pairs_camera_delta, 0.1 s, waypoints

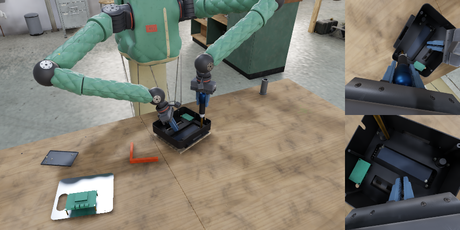R 16 67 1422, 46 76 46, -12 56 -82, 8. L 146 -58 1336, 3 82 57, -89 -24 39, 34. Camera 913, -2 -82 -57

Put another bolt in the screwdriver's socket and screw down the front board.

R: position x=+0 y=+2 z=+2 rotation rx=+0.0 ry=+0.0 rz=+0.1 grip=+1 | L: position x=+0 y=-5 z=-3 rotation rx=+0.0 ry=+0.0 rz=+0.1 grip=-34
